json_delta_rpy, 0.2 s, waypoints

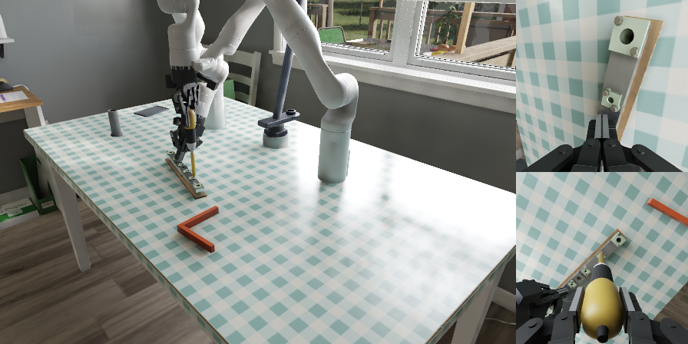R 431 93 990, 1 1 -100, 85 53 1, 36. L 396 -48 815, 50 0 -87, -87 0 -50, 0. Camera 981 1032 1339, -59 -68 -44, -76 65 -1

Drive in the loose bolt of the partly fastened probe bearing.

{"right": {"position": {"x": -0.6, "y": -0.8, "z": -7.0}, "rotation": {"roll": 0.0, "pitch": 0.2, "yaw": 0.0}, "grip": 0.31}, "left": {"position": {"x": 1.3, "y": 0.1, "z": -10.0}, "rotation": {"roll": 0.1, "pitch": 0.1, "yaw": -0.1}}}
